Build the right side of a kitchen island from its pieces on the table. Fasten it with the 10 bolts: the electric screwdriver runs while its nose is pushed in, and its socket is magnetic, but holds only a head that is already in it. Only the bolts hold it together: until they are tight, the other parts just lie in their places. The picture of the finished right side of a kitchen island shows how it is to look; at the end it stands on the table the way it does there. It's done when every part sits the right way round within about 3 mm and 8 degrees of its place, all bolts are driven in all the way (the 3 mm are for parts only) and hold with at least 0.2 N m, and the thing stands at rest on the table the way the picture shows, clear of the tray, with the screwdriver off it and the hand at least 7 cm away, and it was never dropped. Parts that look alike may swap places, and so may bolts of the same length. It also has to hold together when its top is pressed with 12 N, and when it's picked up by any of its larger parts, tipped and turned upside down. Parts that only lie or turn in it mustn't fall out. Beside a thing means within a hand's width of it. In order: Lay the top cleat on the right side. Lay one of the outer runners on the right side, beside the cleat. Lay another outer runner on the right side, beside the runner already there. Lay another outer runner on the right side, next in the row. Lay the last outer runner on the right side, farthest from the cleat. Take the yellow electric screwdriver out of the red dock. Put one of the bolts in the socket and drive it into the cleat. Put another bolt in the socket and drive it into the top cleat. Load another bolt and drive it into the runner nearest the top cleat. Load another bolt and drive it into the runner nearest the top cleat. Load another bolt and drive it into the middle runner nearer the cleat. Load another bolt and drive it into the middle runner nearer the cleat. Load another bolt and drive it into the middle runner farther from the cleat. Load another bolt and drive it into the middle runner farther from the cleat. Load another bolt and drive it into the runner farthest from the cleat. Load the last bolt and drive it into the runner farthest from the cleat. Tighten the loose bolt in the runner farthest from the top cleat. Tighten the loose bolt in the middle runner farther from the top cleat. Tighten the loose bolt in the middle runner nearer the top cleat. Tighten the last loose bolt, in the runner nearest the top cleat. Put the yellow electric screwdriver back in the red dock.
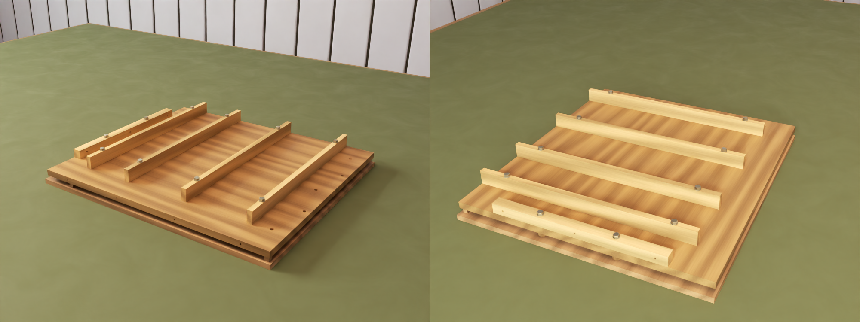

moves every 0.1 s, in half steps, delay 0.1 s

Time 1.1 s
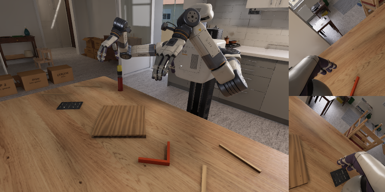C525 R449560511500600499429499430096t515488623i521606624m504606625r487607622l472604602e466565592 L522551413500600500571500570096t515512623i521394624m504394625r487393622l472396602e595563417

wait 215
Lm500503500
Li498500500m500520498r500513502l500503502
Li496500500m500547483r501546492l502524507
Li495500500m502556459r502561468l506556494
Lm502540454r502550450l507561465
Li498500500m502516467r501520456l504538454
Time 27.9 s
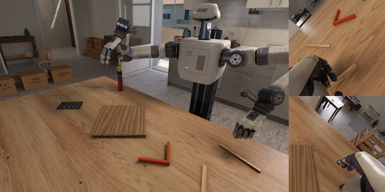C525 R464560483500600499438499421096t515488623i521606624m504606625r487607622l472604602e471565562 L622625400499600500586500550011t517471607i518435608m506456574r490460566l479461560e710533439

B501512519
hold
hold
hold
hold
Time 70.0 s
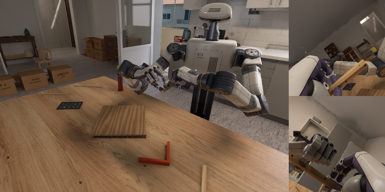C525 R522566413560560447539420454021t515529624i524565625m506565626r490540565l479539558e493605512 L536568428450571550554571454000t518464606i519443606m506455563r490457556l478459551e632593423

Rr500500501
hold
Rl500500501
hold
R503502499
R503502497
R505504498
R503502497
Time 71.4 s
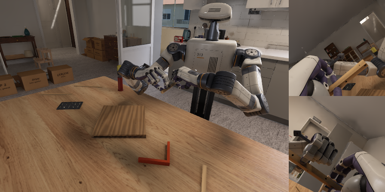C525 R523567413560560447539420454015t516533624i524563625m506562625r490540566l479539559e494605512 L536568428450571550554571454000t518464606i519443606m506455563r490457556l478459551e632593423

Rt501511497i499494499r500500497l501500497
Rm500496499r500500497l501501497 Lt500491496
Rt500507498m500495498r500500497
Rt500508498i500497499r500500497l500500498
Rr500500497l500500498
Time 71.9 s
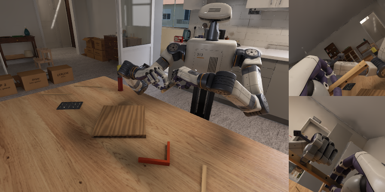C525 R523567413560560447539420454008t516537623i523560625m506560624r490540561l479540555e494605512 L536568428450571550554571454000t518464606i519443606m506455563r490457556l478459551e632593423

Ri500496499m500495498l500500498
Rt501509497r500501497l500501498
Rm499494498l500501498
hold
Rr500501499l500501499
hold
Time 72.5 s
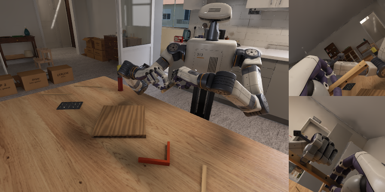C525 R523567413560560447539420454007t516537623i524559625m506560624r490542556l478541551e494605512 L536568428450571550554571454000t518464606i519443606m506455563r490457556l478459551e632593423

Rr499501499
Rr499501499
hold
Rr500501499
hold
Ri499496499
hold
Rr500501500
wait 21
Rm500494498
hold
hold
hold
hold
hold
hold
Lt500493497i502507496
Lt500498499i501503499
Lt500501500i500499500
Lt500503500i499497500
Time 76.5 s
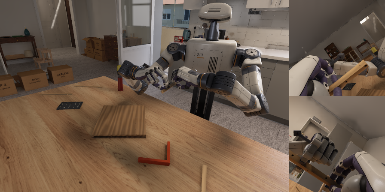C525 R523567413560560447539420454007t516537623i523559625m506559625r490543556l479542551e494605512 L536568428450571550554571454001t518465606i519442607m506455563r490457556l478459551e632593423

Lt500505500i499495500
Lt499513500i498487500m500501505r500502504l500500503
Lt499511500m500500506r500501503l500501503
Lm500500506r500502507l501502506
Lm500500506r500500504l500501504
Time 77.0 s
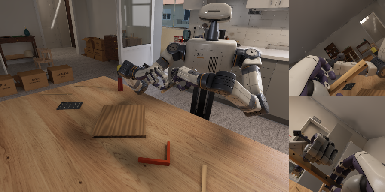C525 R523567413560560447539420454007t516537623i523559625m506559625r490543556l479542551e494605512 L536568428450571550554571454020t517477606i517429607m506456569r490459560l478460554e632593423

Li500500501m500501505r500500504l500500503
Lr500500502l500500502
Lm500500502r500500502
L501498498
L510484487r500500502l500500501
R497502501 L522468477r500501501
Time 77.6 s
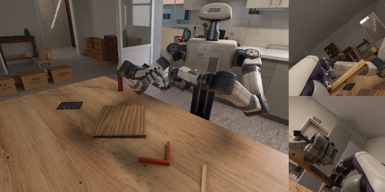C525 R523567413560560447539420454007t516537623i523559625m506559625r490543556l479542551e494605512 L536568428450571550554571454020t517478606i517429608m506457574r490459565l478460558e632592423

R485512509505504503500 L528460473r500501501
R468524516512510508500 L526464477l501501501
R448538527519518511500 L516478485
R433550531523522513500 L507490494
R423556533526524514500
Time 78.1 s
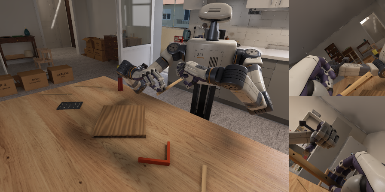C525 R516572416553567448539426445007t516537623i523559625m506559625r490543556l479542551e489604520 L541561422450571550554571454020t517478606i517429608m506457574r490460566l479461560e634588420

R420558531528524515500
R421556532527524517500
R426558532527526517500e470472559
R426558532527526517500t500509497
R425558534528526515500
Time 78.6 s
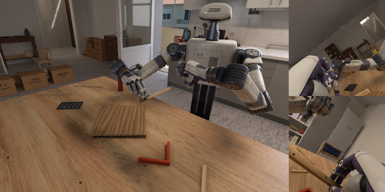C525 R496587424533584456533446422007t516537623i523559625m506559625r490543556l479542551e482598534 L541561422450571550554571454020t517478606i517429608m506457574r490460566l479461560e634588420

R423558533526524514500
R419560533528526515500
R419560533527526517500
R423562533527526517500
R425560534528524515500
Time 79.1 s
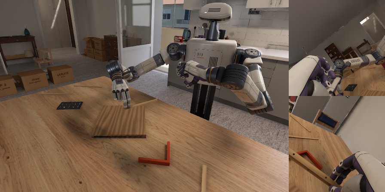C525 R477602432514595471520469407007t516537623i523559625m506559625r490543556l479542551e478593542 L541561422450571550554571454020t517478606i517429608m506457574r490460566l479461560e634588420

R424558531528524515500
R422556530526524514500
R430554527524522515500
R443542522519518511500
R460530515514512509500
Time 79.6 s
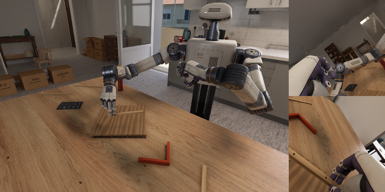C525 R458616440499600491504491400007t516537623i523559625m506559625r490543556l479541551e477590544 L541561422450571550554571454020t517478606i517429608m506457574r490460566l479461560e634588420

R480514506506508505500
R492506503
hold
hold
hold
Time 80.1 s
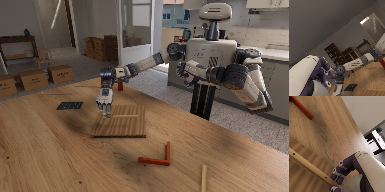C525 R454619442495600496499496400007t516537623i523559625m506559625r490543556l479542551e477590544 L541561422450571550554571454020t517478606i517429608m506457574r490460566l479461560e634588420

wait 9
Rm500494497
hold
hold
hold
hold
hold
R501500498
R500504485500498500500
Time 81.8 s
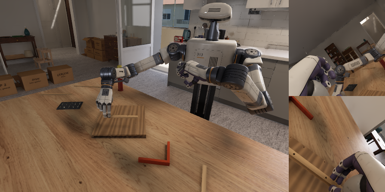C525 R454619442495600496499496400007t516537623i523559625m506558624r490543556l479542551e477590544 L541561422450571550554571454020t517478606i517429608m506457574r490460566l479461560e634588420

R499510469m500495498
R500518447501496503500
R501522430500496504500
R504528425500496504500
R503530431498496504500
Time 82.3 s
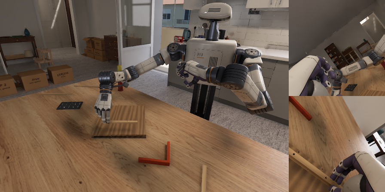C525 R454623429494600496502496400007t516537623i523559625m506559624r490543556l479542551e479593531 L541561422450571550554571454020t517478606i517429608m506457574r490460566l479461560e634588420

R502534453
R503532475
R502522492
R501510498
hold
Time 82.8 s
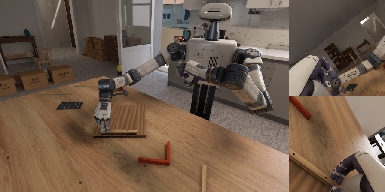C525 R455629423493600495504496400007t516537623i523559625m506559624r490543556l479542551e482595525 L541561423450571550554571454020t517478606i517429608m506457574r490460566l479461560e634588420

hold
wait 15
R498502499
R495506497498500499500
R495508497
R496510498
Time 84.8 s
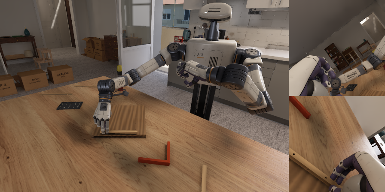C525 R454630422493600495503495400007t516537623i523559625m506559624r490543556l479542551e482595524 L541561422450571550554571454020t517478606i517429608m506457574r490460566l479461560e634588420

hold
R501504498
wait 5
R500502500
hold
hold
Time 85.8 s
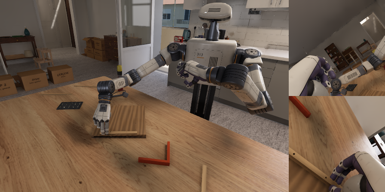C525 R454631422493600494503495400007t516537623i523559625m506559624r490543556l479542551e482596524 L541561422450571550554571454020t517478606i517429608m506457574r490460566l479461560e634588420

R500502500
hold
R500504500
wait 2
R499504502
hold
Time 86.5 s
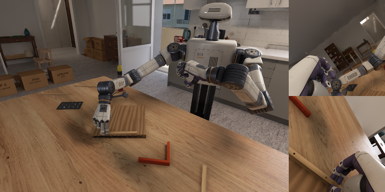C525 R454631422493600494503494400007t516537623i523559625m506559624r490543556l479542551e482596524 L541561423450571550554571454020t517478606i517429608m506457574r490460566l479461560e634588420

hold
R500504500
Re505508498
hold
hold
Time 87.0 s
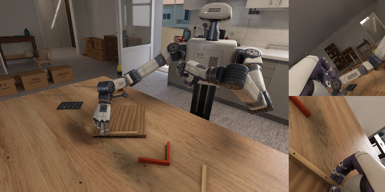C525 R454631422493600494503494400007t516537623i523559625m506559624r490543556l479542551e483597524 L541561423450571550554571454020t517478606i517429608m506457574r490460566l479461560e634588420

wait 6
R500502500
R500498500
R502496501500498500500
R504496502
R504498502
hold
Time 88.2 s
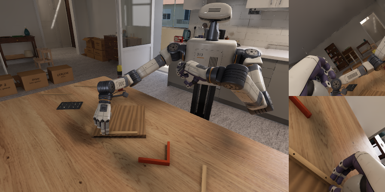C525 R455631422493600494504494400007t516537623i523559625m506559624r490543556l479542551e483597524 L541561422450571550554571454020t517478606i517429608m506457574r490460566l479461560e634588420

R500502500
R500504500
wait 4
Rm499494497
hold
hold
R500502500
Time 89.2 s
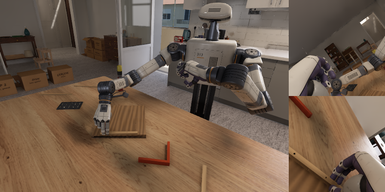C525 R455631422493600494504494400007t516537623i523559625m506558624r490543556l479542551e483597524 L541561422450571550554571454020t517478606i517429608m506457574r490460566l479461560e634588420

hold
R500504500
hold
hold
hold
R500502500
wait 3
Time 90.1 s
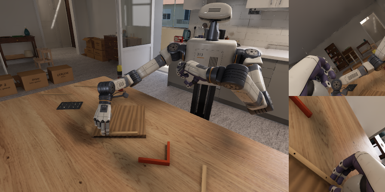C525 R455632422493600494504494400007t516537623i523559625m506559624r490543556l479542551e483597524 L541561422450571550554571454020t517478606i517429608m506457574r490460566l479461560e634588420

hold
hold
Re506508496
hold
hold
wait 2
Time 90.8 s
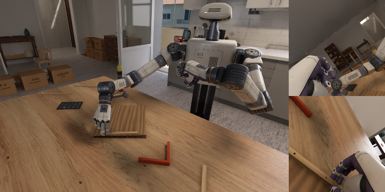C525 R455632422493600494504494400007t516537623i523559625m506559624r490543556l479542551e484598524 L541561422450571550554571454020t517478606i517429608m506457574r490460566l479461560e634588420

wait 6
R500500500m500495498
R500498500
R500494500500498500500
Rt500508497
hold
hold
R499500497t500509497m500494497
R499502497
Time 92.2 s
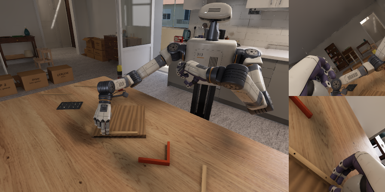C525 R455631422493600494505494400007t516537623i523559625m506559624r490543556l479542551e484598523 L541561422450571550554571454020t517478606i517429608m506457574r490460566l479461560e634588420

R499504497m500494498
R500504500
hold
Ri499495498
hold
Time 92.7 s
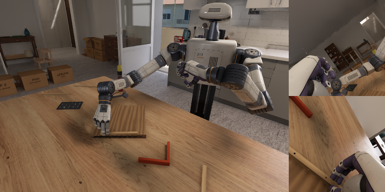C525 R455632422493600494505494400007t516537623i523559625m506558625r490543556l479542551e484598523 L541561423450571550554571454020t517478606i517429608m506457574r490460566l479461560e634588420

hold
Ri500496499
hold
R500502500
hold
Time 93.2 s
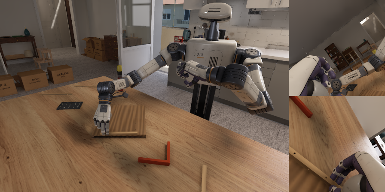C525 R455632422493600494505494400007t516537623i524559625m506558625r490543556l479542551e484598523 L541561422450571550554571454020t517478606i517429608m506457574r490460566l479461560e634588420

R500502500
R500504500
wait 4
Rt501509497
hold
hold
hold
Re504506495
hold
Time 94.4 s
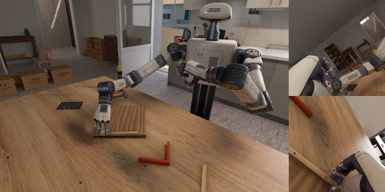C525 R454632422493600494505494400007t516537623i524559625m506558625r490543556l479542551e484598523 L541561423450571550554571454020t517478606i517429608m506457574r490460566l479461560e634588420

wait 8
Rt500506499i499497499m500496498
Rt500504499i499498499
Rt500503500i499499500m500497499
Rt500503499i500499500m500498499r500500501
Rt500502499m500499499r500499501l500500501
Ri500500499r500499502l500499502
Rt500501500i500499500m500499500r500500501l500500501
Ri499500500m500499500r500501499l500500499
Rt500498500i500501500m500501500
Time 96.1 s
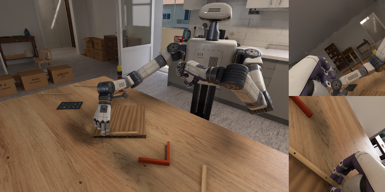C525 R455632422493600494505494400009t516536624i523560625m507559625r490543557l478541552e484599523 L541561423450571550554571454020t517478606i517429608m506457574r490460566l479461560e634588420

Ri500502500m500502500
Rt500498500
hold
Rt500498501
Rt500497501
hold
hold
Rt500496501
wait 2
Rt500496501
hold
Rt501496501
Rt501494501i500501500m500502500
Rt501493501
R500500500i500501500
R500488500t500494501
R499472502
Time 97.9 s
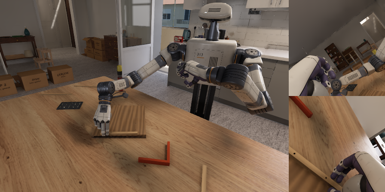C525 R455631422493600494505495400019t516529625i523563625m507563625r490543556l478541551e484598523 L541561422450571550554571454020t517478606i517429608m506457574r490460566l479461560e634588420

R487446505t500499500i500501500r500499502l500500502
R473430512t499502499m500501500r500498505l500499504
R461424517r500499505l501498505
R458428520t499502500r500499505l501498506
R464440516r500499505
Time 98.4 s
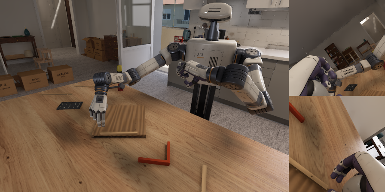C525 R448616425493600494505494400019t515529624i523563625m507564625r490542562l479539556e481592522 L541561422450571550554571454020t517478606i517429608m506457574r490460566l479461560e634588420

R473456512l500500503
R483476508
hold
R499498502
hold
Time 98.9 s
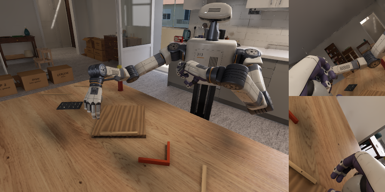C525 R445610427493600494505494400019t515530625i523563625m507564625r490541566l479539559e479588522 L541561422450571550554571454020t517478606i517429608m506457574r490460566l479461560e634588420

hold
hold
Rr500500501
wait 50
L503502497
L517512486498496495500
L534526469495492491500i500501499
L552542454493486486500t500500501
R501500498 L564552443492482483500
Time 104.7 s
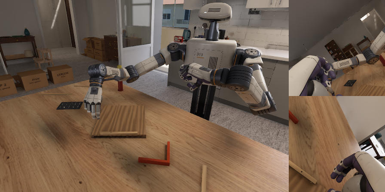C525 R445610427493600494505494400019t515530625i523563625m507564625r490541566l479539559e479588522 L546565417451574546559567455020t517478606i517429607m506456574r490460566l479461560e639589419

L571556438491482481500t500499500
L572558434490482478500
L570556435490482478500i500500501e570498493
L569560437490480478500
L569560437491480481500t500497499i500503499m500500498r500500499l500499499
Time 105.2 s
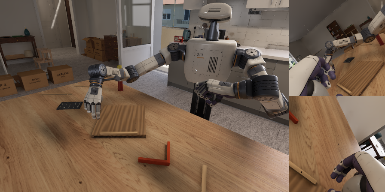C525 R445610427493600494505494400019t515530625i523564625m507564625r490541566l479539559e479589522 L564579402458585533576552462019t517477606i517429608m506457574r490460566l479461560e656590418

L571560436491482481500t500499500i500501500m501500500r499500500
L571560436491482481500m500500501r500500501l499500500
L572560434490482480500i500500501m500500501r500500501l500500501
L572562434490482478500
L572562434490480478500i500501500e547488504
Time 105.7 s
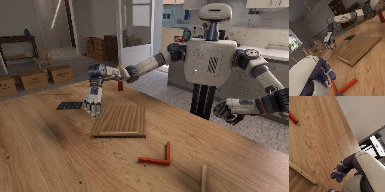C525 R445610427493600494505494400019t515530625i523563625m507564625r490541566l479539559e479589522 L581594386469593520589536471017t517476606i517431608m506456574r490460566l479461560e669590419

L568562434490480478500
L566560434490480480500t500499500
L568562434490482480500
L570562433490482480500i500501500
L570560435490482480500i500501500
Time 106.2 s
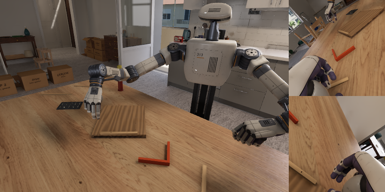C525 R445610427493600494505494400019t515530625i523563625m507564625r490541566l479539559e479589522 L598609370483598509597518484016t517475606i517431608m506456574r490460566l479461560e676588420

L570558435490480480500
L568556439491482481500
L565552444491484481500
L551542455493486486500
L536530470493490490500
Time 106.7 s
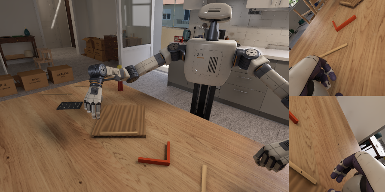C525 R445610426493600494505494400019t515530625i523563625m507564625r490541566l479539559e479589522 L615622355497600501600503497015t517475606i517432608m506457574r490460566l479461560e679587420

L517516486
L507506494497498497500
hold
hold
hold
